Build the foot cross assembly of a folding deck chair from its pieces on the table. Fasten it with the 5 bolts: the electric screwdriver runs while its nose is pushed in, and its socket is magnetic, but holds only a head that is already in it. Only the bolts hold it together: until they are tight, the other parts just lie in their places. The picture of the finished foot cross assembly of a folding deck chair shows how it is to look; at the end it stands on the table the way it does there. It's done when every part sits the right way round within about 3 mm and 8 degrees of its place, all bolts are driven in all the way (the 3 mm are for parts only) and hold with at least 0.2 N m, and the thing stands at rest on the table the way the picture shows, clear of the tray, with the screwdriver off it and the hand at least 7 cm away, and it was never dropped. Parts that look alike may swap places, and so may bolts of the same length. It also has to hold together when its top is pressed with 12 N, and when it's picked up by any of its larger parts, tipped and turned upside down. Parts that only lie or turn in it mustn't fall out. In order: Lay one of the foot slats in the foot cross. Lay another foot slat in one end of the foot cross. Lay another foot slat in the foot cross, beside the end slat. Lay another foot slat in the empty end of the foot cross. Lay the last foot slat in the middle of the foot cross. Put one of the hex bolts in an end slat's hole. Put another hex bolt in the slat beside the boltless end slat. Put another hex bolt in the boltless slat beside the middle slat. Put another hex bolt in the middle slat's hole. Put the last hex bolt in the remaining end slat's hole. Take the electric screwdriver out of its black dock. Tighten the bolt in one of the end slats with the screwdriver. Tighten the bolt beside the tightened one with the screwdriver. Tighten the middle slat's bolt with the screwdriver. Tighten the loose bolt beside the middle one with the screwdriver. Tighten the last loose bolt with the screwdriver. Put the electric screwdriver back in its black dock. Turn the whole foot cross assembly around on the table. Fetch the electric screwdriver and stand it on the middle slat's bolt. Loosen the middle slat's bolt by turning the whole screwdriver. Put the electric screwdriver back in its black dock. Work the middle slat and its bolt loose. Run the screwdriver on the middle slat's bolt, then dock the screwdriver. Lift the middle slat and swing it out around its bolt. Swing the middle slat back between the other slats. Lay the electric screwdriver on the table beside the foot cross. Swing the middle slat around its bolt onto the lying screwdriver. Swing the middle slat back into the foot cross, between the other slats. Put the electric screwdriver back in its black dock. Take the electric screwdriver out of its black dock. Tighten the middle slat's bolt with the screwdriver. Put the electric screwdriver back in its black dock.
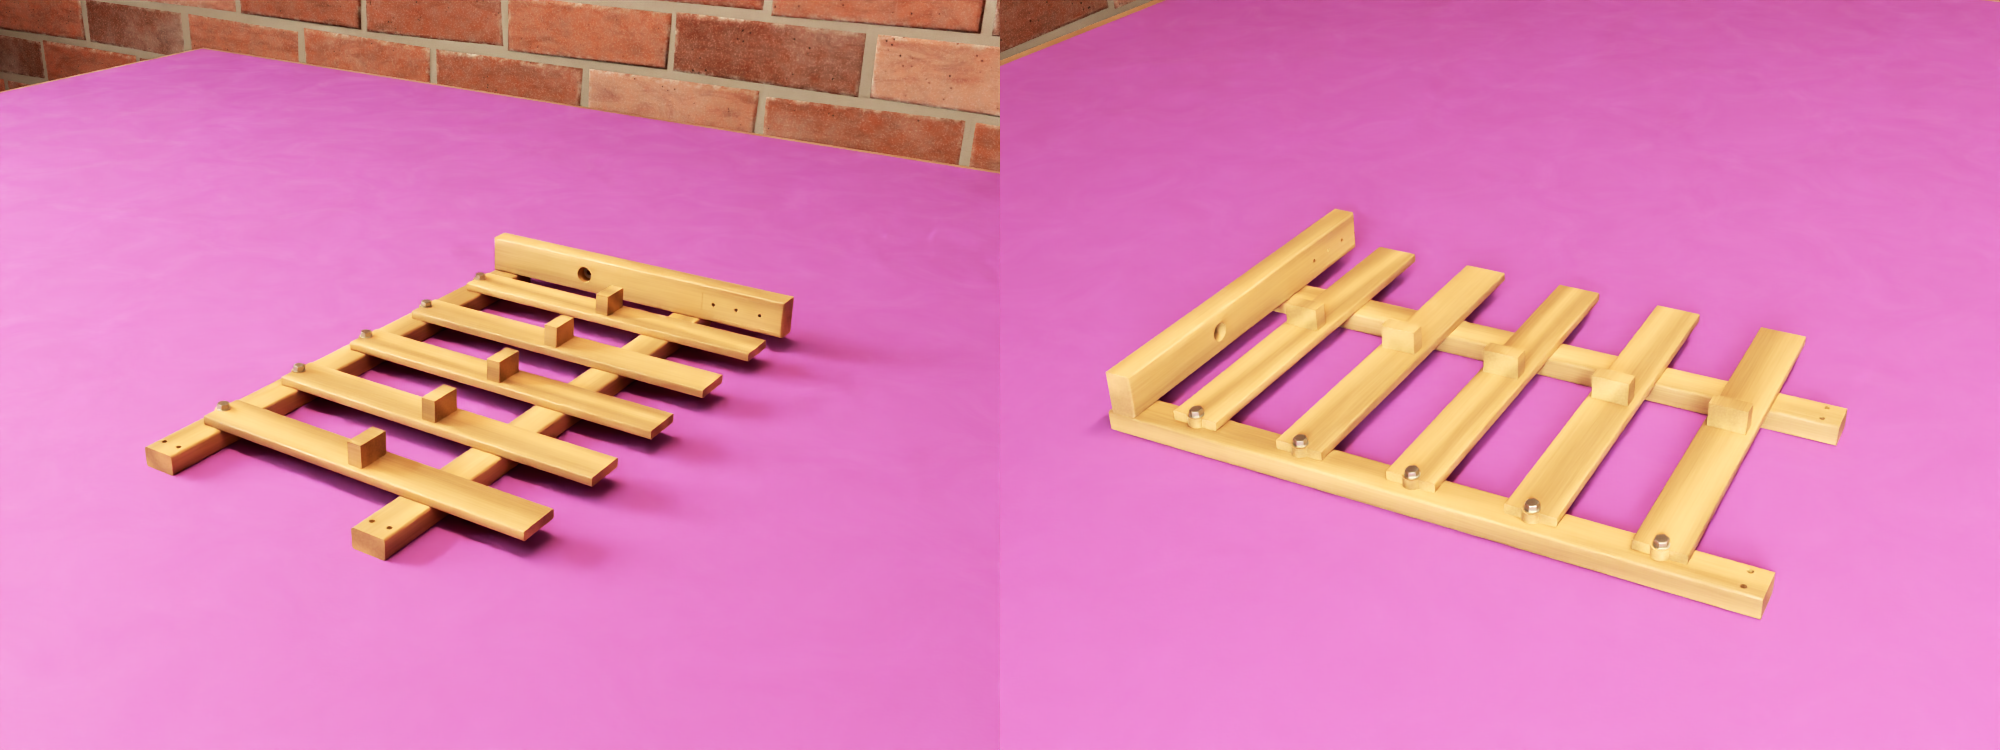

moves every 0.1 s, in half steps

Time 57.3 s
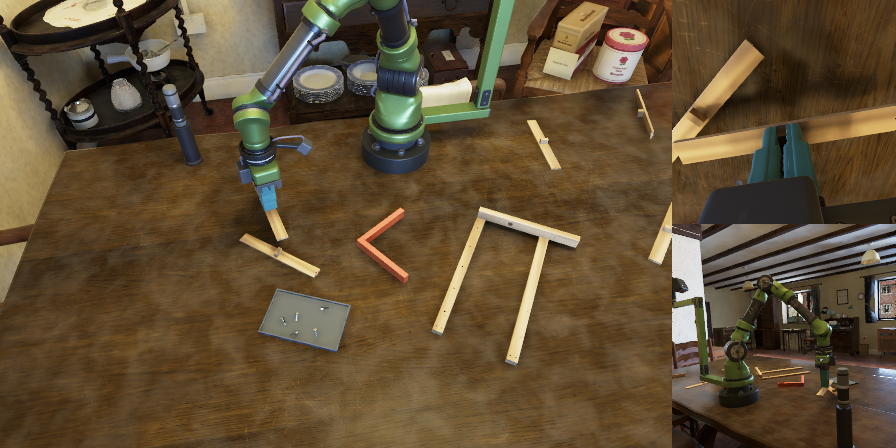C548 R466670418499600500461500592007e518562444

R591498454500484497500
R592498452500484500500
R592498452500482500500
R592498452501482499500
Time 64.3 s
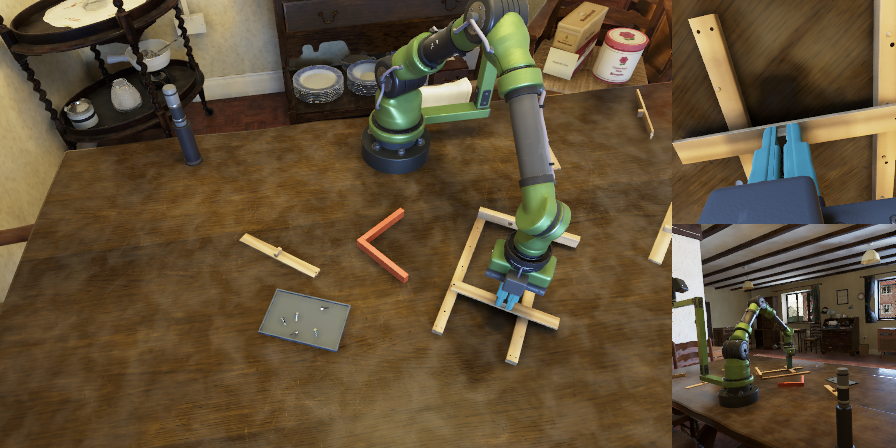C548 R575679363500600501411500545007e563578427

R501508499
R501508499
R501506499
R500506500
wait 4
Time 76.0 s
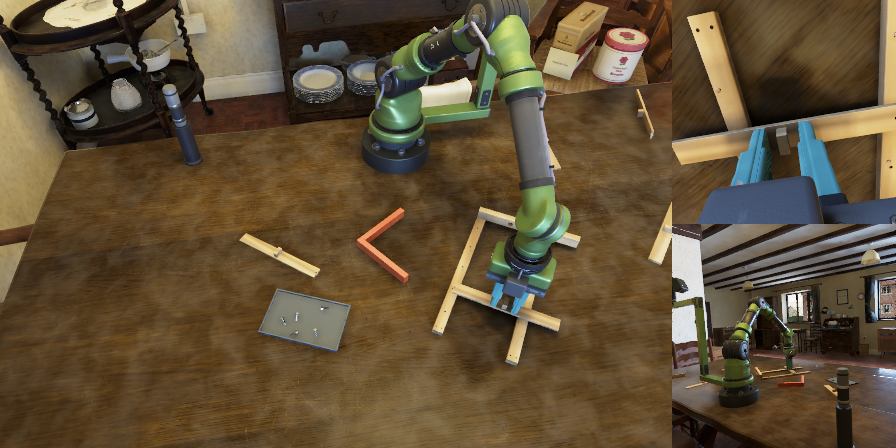C548 R575680363500600500411500545026e563579426

R483470502
R467460506
R446462515500502500500
R428470523
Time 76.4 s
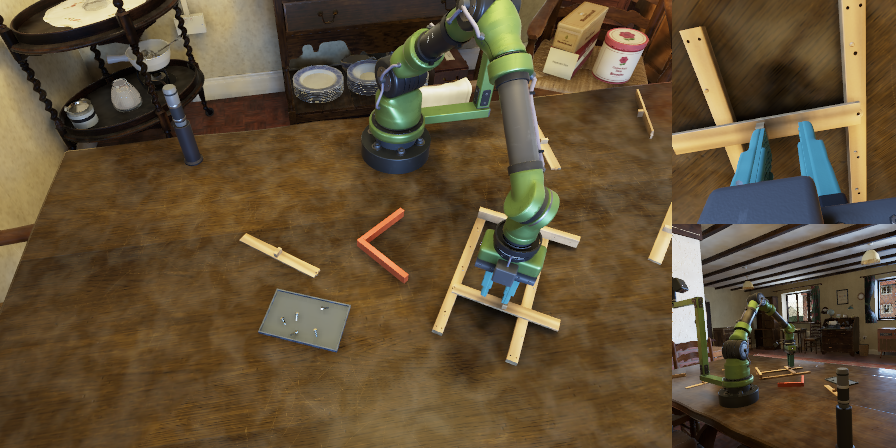C548 R568673365500600500411500545026e559573430

R416480527500502500500
R407490529
R404496532500502500500
R404500532501504501500
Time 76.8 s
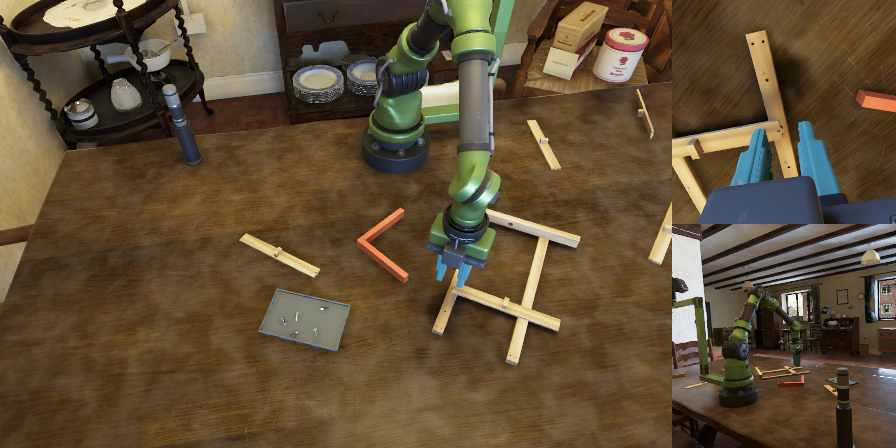C548 R548670372500600500411501546026e549567435

R401502532
R400502530500502500500
R400500530500502500500
R401500532501502501500
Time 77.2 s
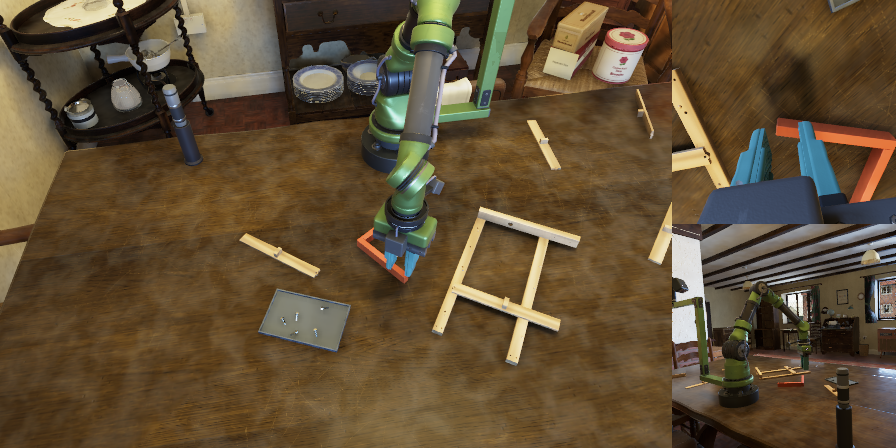C548 R526670379500600500412500548026e541564437

R403502531
R406502531500502500500
R406500531500504500500
R406500531
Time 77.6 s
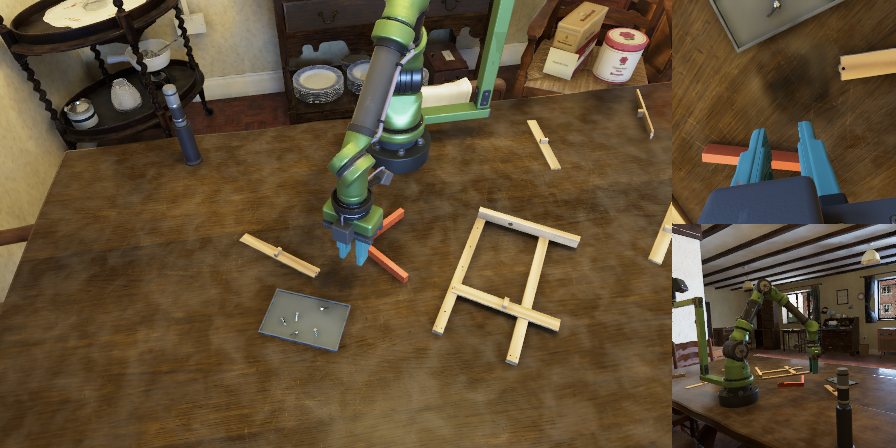C548 R504670386501600500413500550026e532563438

R404500529
R404500526499502501500
R407506529499504501500
R411512531501504501500
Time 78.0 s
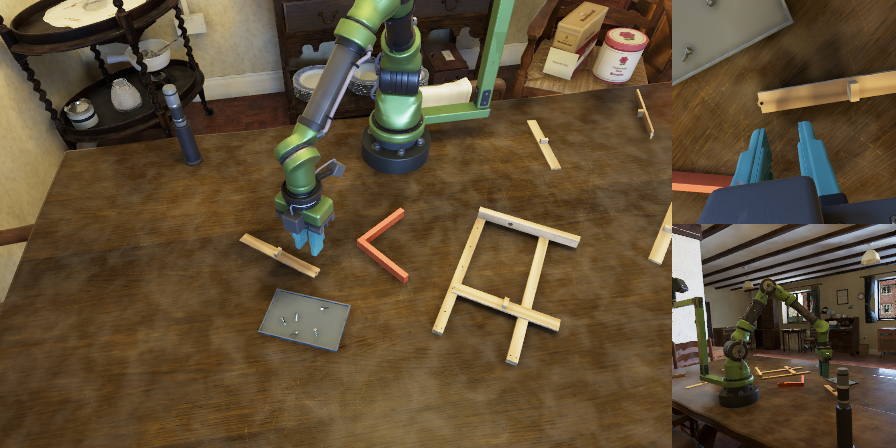C548 R483671392500600499414501552026e523565438

R423522526
R440530521
R461534514
R479534506
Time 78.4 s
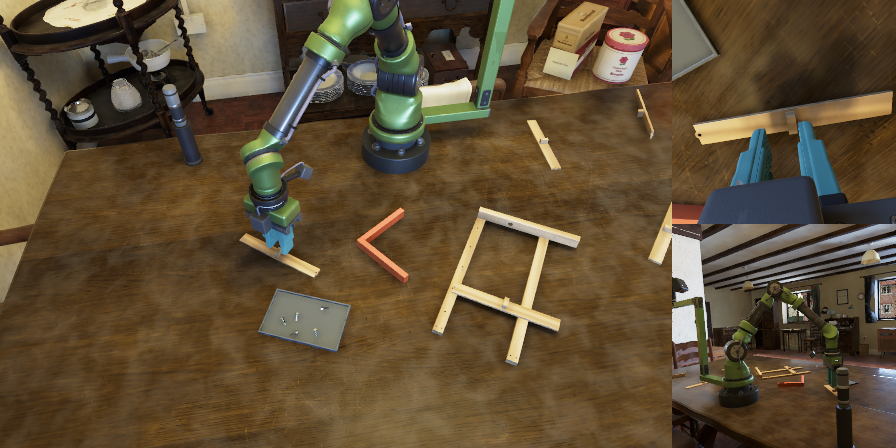C548 R470677397500600500415500552026e515569434

R490528501
R497522500
R500514500
R500508500
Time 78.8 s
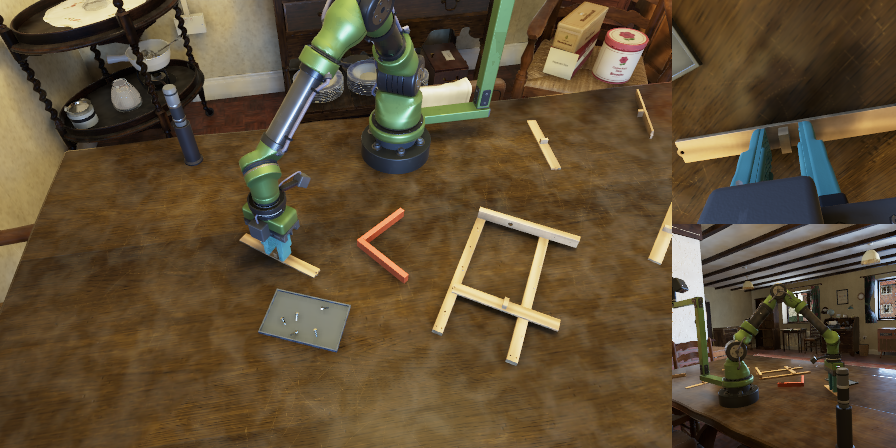C548 R468682397500600500415500552026e513571432

hold
hold
hold
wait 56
R500500500500502500474
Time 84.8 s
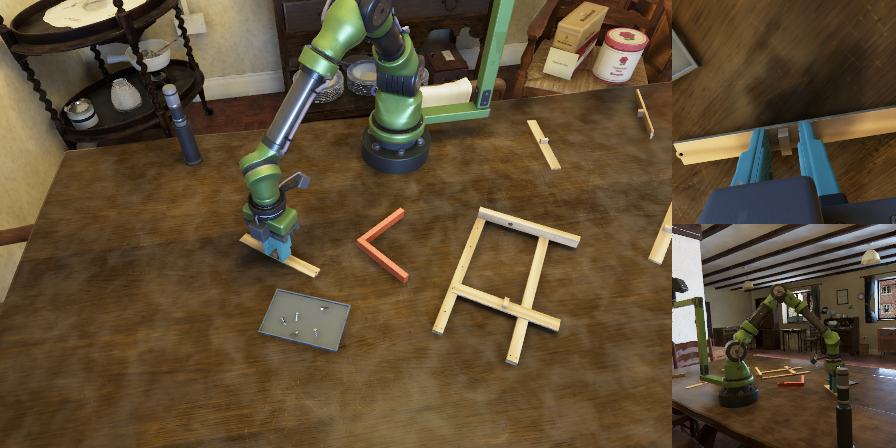C548 R468682397500600500415500552026e513571432

hold
hold
hold
hold
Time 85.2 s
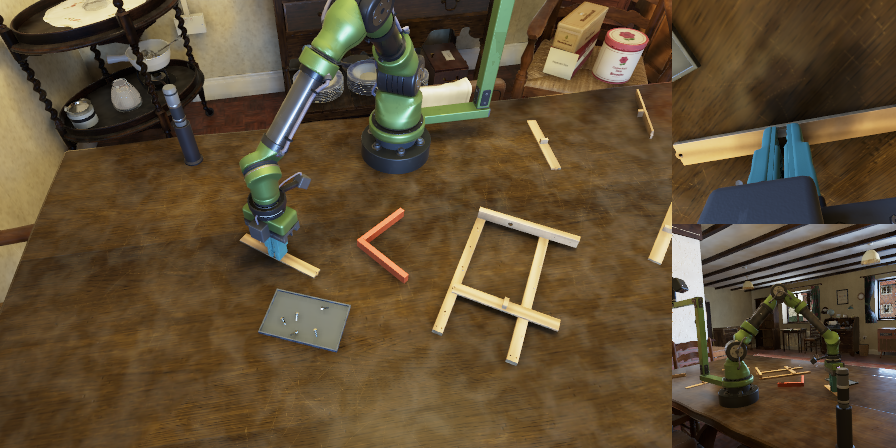C548 R468682397500600500415500553007e513571432

hold
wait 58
R501496501
R503490500500498500500
R506474500500494500500
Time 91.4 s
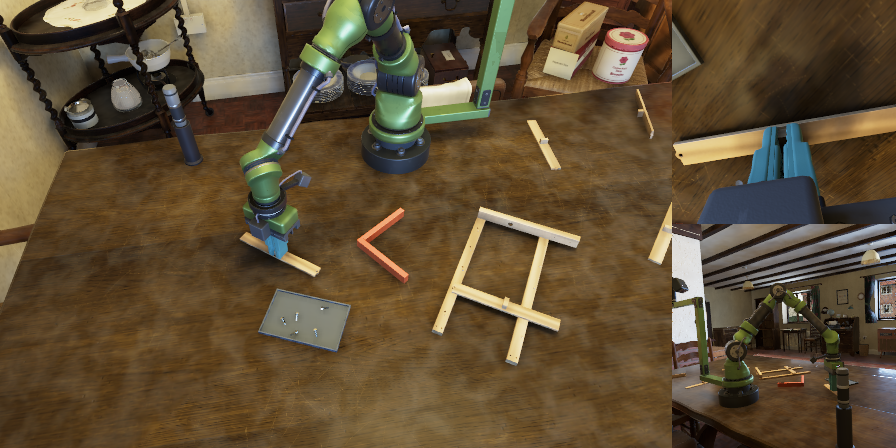C548 R469681397500600500415500552007e514571432

R513458502500492500500
R524456502500484500500
R533462500500474500500
R542476499501468499500
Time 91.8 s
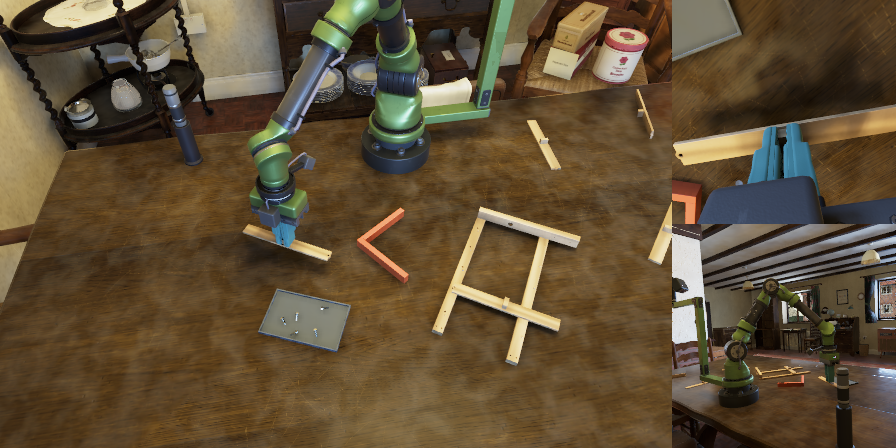C548 R474672397500600500409500541007e518565438

R547488500501466499500
R548494502500464500500
R549496503500462500500
R551498502501462499500
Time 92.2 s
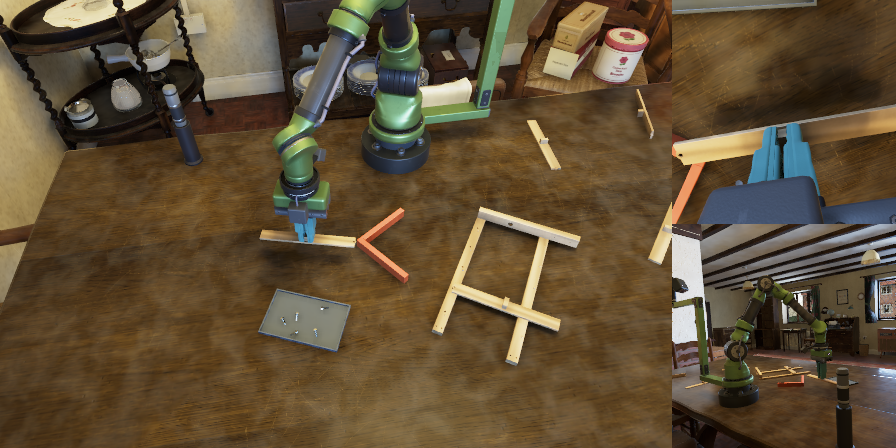C548 R486670398500600500401500511007e522562443

R550498500501464499500
R550498500500464500500
R551500502500464500500
R550500500500464500500
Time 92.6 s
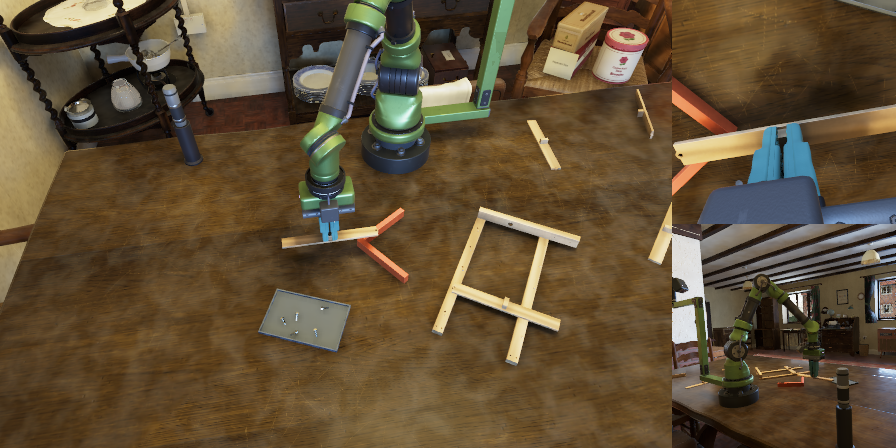C548 R497670398500600500402500483007e525560446

R547500500500464500500
R547498503500464500500
R548496502500464500500
R550496500500464500500
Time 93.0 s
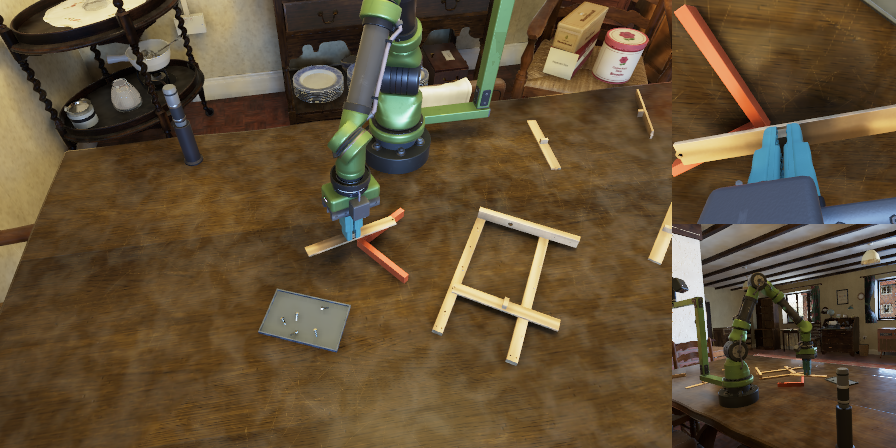C548 R507670398499600500410500456007e528558449

R552500500501462499500
R552500500501462499500
R550498500500464500500
R548496502500464500500
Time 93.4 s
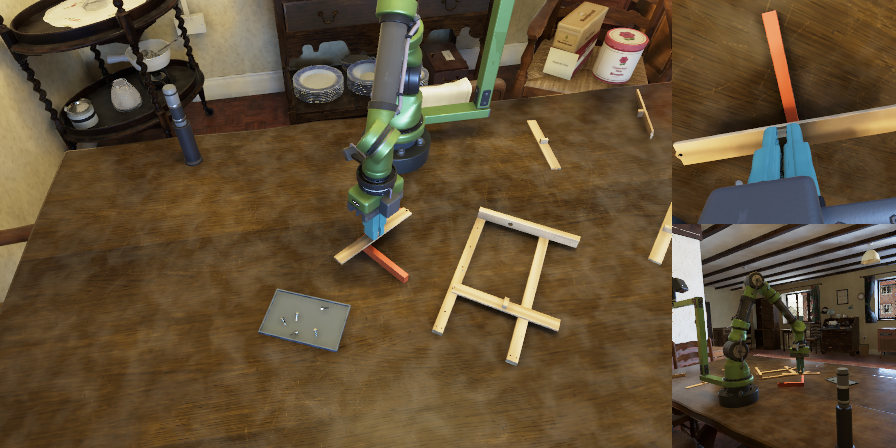C548 R519669398500600501427500432007e531557451

R548496502500464500500
R550498500500464500500
R551500499500464500500
R550500500500464500500
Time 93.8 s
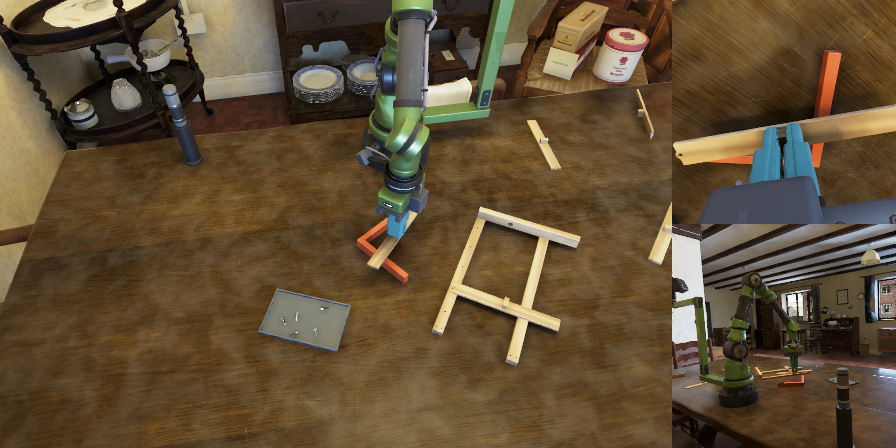C548 R530669398499600500448500414007e533556453

R548500502500464500500
R548500502500462500500
R549498503500462500500
R549498503500464500500
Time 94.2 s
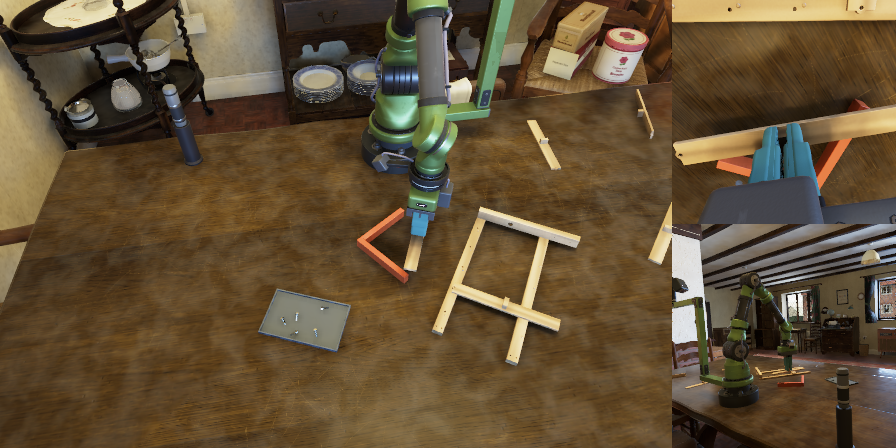C548 R541669399499600500475500403007e535556453

R550498500500464500500
R550500500500464500500
R550500500500464500500
R550500500500464500500
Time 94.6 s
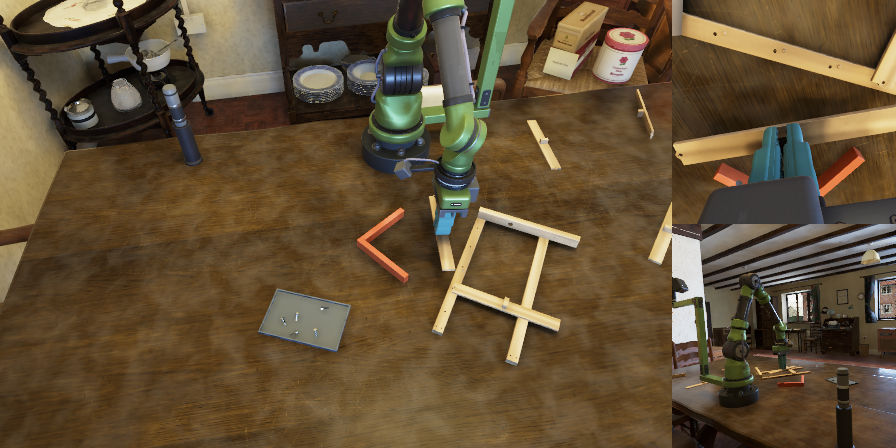C548 R552669399498600500503500400007e537556453

R550498500500462500500
R550496500500464500500
R551496502500464500500
R549498503500464500500
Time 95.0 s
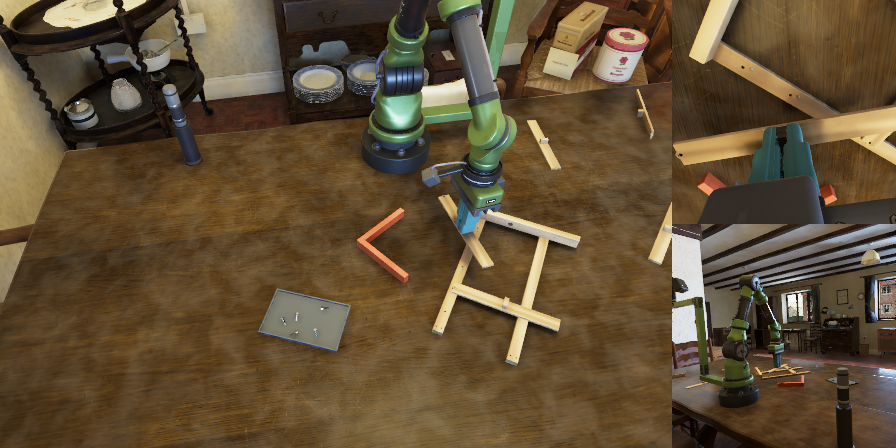C548 R563668399498600499531500405007e540557451

R549498503500464500500
R548498502500462500500
R549498503499462499500
R551500502499464499500
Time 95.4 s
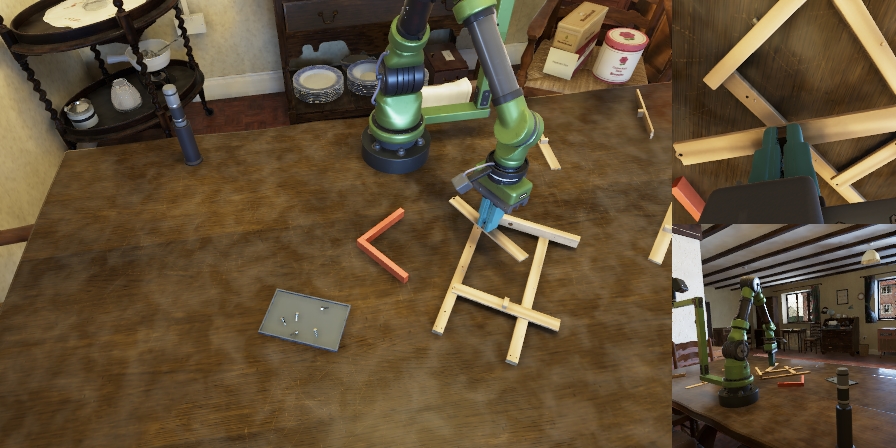C548 R574668400499600498557499418007e542558449

R551500502500464500500
R550500500500464500500
R550500500500464500500e520508487
R548510502500464500500
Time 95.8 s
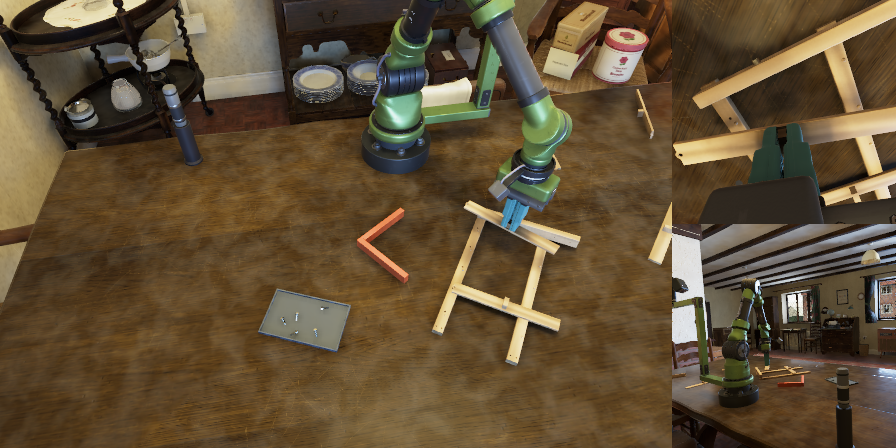C548 R585668400499600498578500437007e546560446

R545522502500466500500
R538530500500472500500
R531534498499478499500
R518532499499486499500
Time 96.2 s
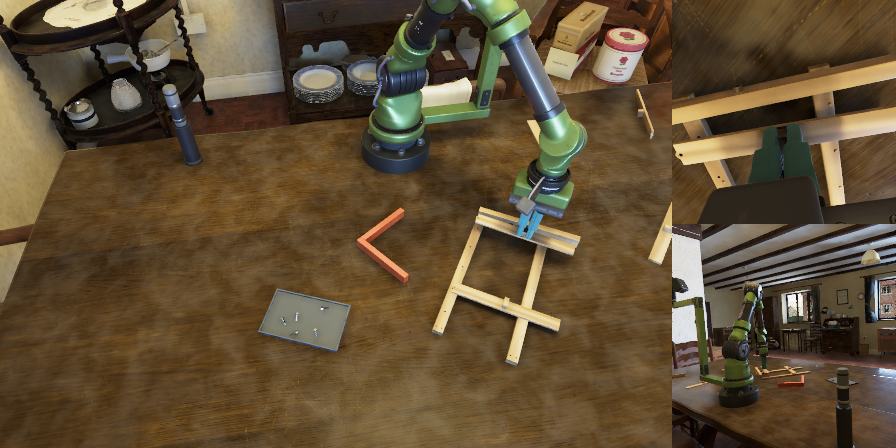C548 R593675400499600498589500454007e550564440

R508524500
R503516500500498500500
R501510499
hold
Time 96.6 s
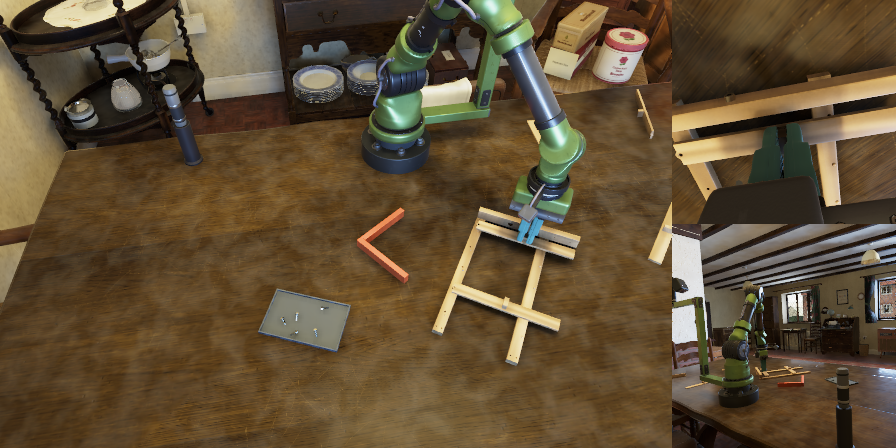C548 R594678400499600498589500455007e552566437

hold
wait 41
R500502500
R500504500
R500506500
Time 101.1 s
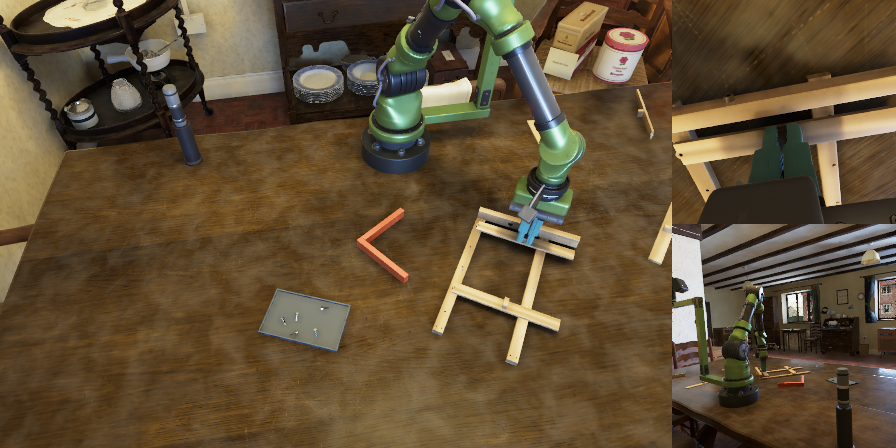C548 R594679400499600498589500455007e552566437

R500508500
R500508500
R500506500
R500504500
hold
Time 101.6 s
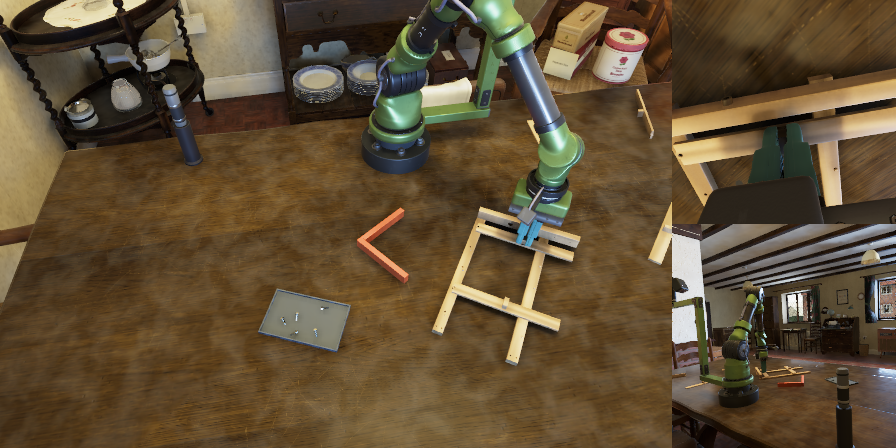C548 R594680400499600498589500455007e553567436

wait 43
R500506500500500500519
hold
hold
hold
R496502501
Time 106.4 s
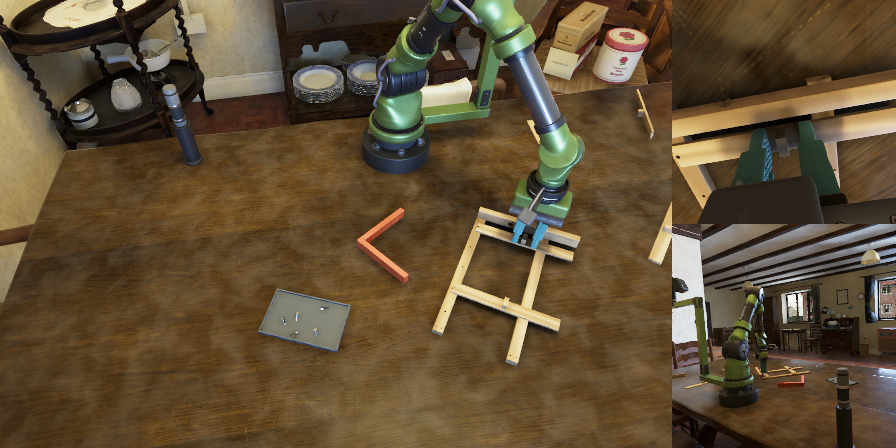C548 R594680400499600498589499455026e553567436

hold
R497502500
hold
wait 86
R500500500
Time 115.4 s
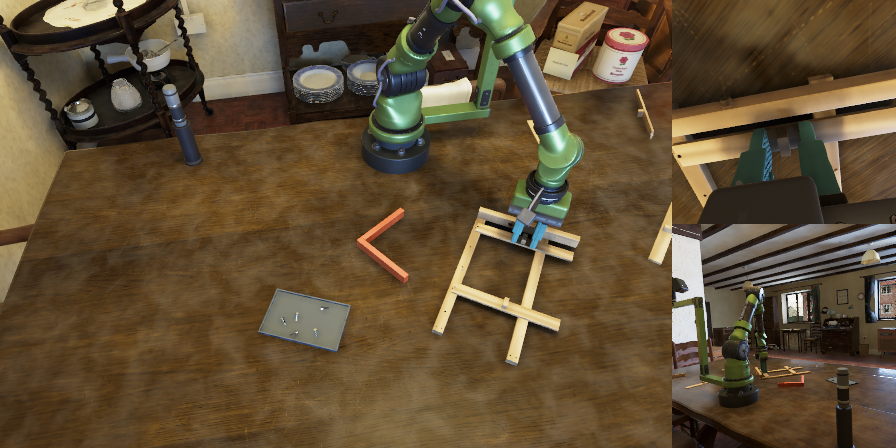C548 R594680400499600498589500455026e553567436

R499496501
R501486504
R507470516500506500500
R510460531500512500500
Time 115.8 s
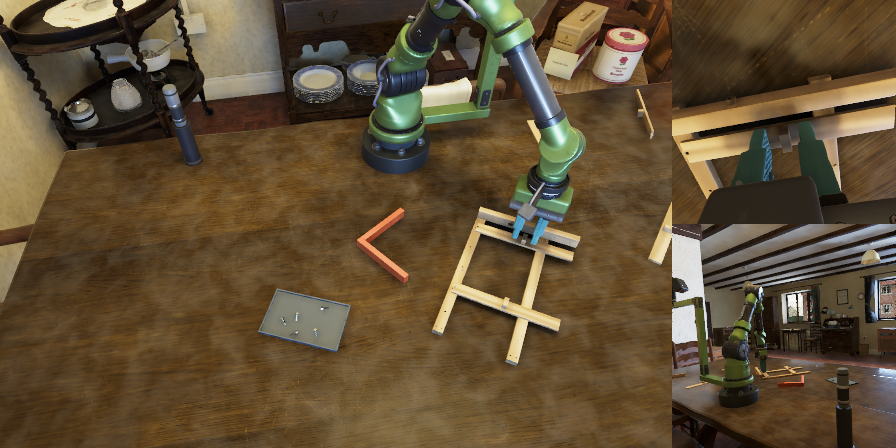C548 R594677401499600498589500453026e552565439

R521460552500518500500
R530468568500526500500
R535484582501532499500
R539496589501534499500
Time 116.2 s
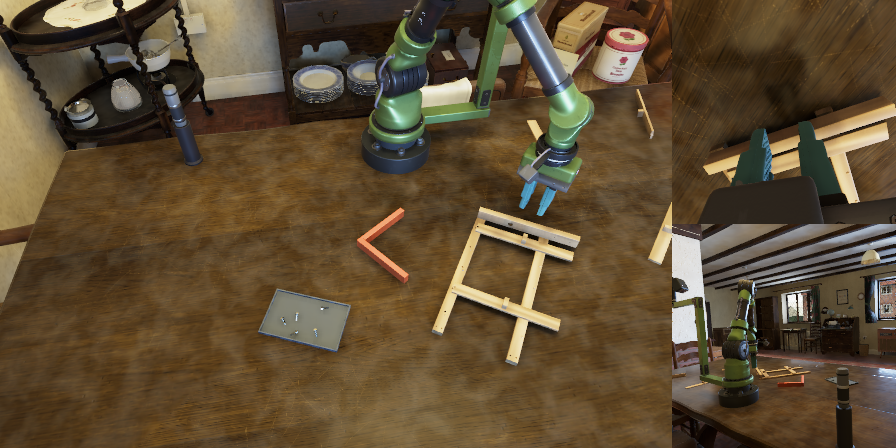C548 R600670416499600498578499438026e553560449

R541500593503536500500
R539502595503536500500
R541504593501536499500
R542506592501536499500
